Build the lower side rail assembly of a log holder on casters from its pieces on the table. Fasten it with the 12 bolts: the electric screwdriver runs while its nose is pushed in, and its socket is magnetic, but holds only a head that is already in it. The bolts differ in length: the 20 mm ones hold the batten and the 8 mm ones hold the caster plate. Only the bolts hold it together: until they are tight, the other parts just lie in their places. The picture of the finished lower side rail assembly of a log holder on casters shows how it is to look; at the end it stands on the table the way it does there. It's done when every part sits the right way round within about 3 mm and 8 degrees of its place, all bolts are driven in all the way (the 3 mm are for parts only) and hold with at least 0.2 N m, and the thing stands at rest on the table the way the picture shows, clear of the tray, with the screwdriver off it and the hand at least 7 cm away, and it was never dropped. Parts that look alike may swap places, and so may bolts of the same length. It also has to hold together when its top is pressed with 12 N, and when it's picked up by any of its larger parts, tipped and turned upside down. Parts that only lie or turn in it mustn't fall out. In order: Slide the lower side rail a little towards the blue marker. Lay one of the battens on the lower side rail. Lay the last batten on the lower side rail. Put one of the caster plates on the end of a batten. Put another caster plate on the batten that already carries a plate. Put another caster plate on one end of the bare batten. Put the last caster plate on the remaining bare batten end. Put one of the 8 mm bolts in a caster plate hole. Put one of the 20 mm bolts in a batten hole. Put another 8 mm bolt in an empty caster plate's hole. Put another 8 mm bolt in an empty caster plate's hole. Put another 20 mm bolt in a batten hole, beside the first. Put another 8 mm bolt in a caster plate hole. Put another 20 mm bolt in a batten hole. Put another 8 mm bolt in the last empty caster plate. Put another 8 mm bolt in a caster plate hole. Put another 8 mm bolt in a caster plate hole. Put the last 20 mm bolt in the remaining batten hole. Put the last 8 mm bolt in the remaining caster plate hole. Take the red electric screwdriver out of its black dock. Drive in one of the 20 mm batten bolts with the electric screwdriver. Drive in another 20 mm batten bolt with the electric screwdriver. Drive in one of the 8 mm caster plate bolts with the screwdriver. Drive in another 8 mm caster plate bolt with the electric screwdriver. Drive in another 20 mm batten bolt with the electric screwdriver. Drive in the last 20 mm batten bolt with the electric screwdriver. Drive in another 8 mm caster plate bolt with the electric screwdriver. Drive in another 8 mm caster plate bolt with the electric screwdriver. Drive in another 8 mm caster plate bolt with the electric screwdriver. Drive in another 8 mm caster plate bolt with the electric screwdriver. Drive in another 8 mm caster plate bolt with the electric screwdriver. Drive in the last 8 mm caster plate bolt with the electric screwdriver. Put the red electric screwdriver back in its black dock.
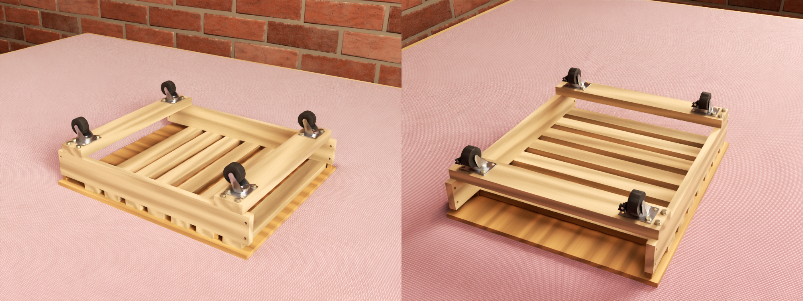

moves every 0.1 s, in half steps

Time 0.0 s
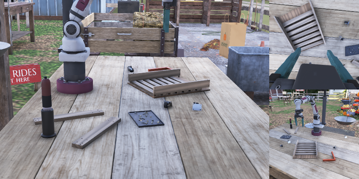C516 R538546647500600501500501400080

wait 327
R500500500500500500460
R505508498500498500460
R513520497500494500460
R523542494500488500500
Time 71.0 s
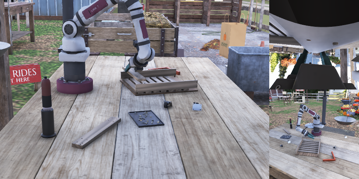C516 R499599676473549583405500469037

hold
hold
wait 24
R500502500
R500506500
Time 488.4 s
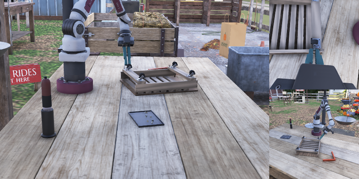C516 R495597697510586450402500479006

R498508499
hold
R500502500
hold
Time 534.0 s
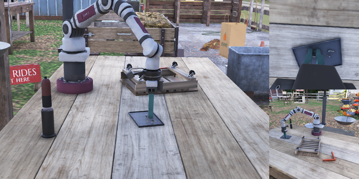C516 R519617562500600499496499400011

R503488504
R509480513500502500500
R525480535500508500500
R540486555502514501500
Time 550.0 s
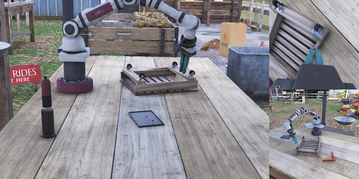C516 R560592647496593536571528435006

R531478515482440473500
R531482518481440475500
R532488520480440477500
R531508519483448480500
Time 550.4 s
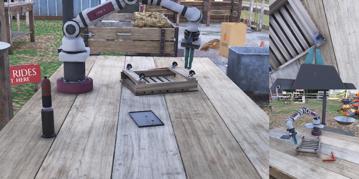C516 R566589651500598522596507471006

R524530519486460484500
R514538512492476489500
R505536507
R499522502
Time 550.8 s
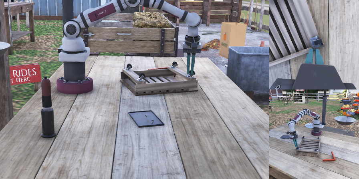C516 R569597653503599517599500486006

R498508499
hold
hold
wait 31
R502502501
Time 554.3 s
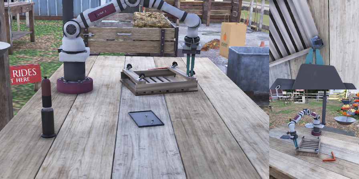C516 R569597653503598517599500485006

R501506503
R500508504
R500508504
R500506504
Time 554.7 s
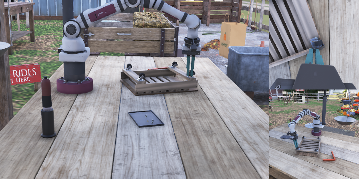C516 R569599654503598517599500485006

hold
hold
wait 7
R500504500
R498508499
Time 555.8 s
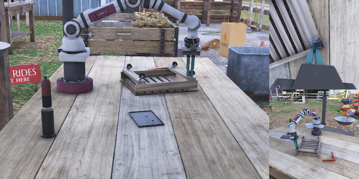C516 R569599654503598517599500485006

R498508499
hold
hold
hold
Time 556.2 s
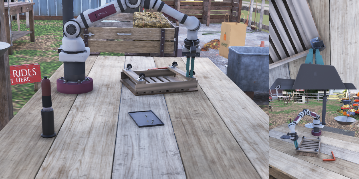C516 R569600654503598517599500485006

hold
hold
hold
R500502500
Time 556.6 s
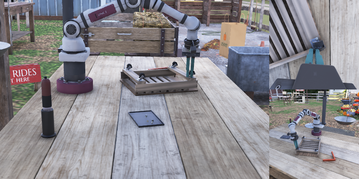C516 R569600654503598517599500485006

R499504502
hold
hold
hold
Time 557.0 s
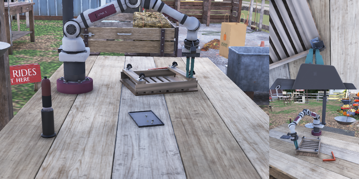C516 R569601654503598517599499485006

hold
hold
R500500500500498500503
hold
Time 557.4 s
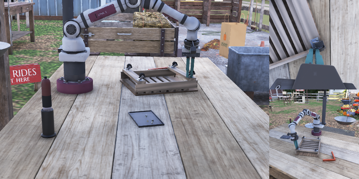C516 R569601654503598517599499486006

hold
hold
hold
hold
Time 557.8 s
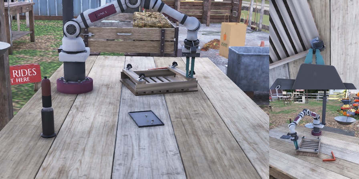C516 R569601654503598517599499486008

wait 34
R500498500
R500486500
R499474497
R497464492498502504500
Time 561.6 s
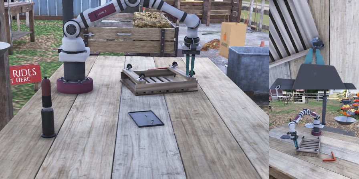C516 R568597654503599517599500486008

R488464479493504505505
R471482455486508511500
R458502432478512518500
R448510416472514522497
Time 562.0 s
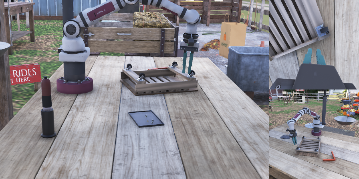C516 R562594643495600505597506479013

R440512408469514523500
R437514406466514523500
R435516406464514523500
R434514407463512522500
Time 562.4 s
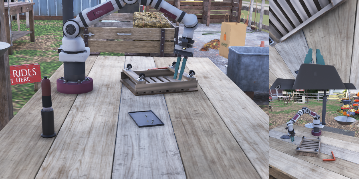C516 R549597623479596483593514466010

R435510406462510519500
R435510401462510519500
R436510399462508519500
R435514401460506518500
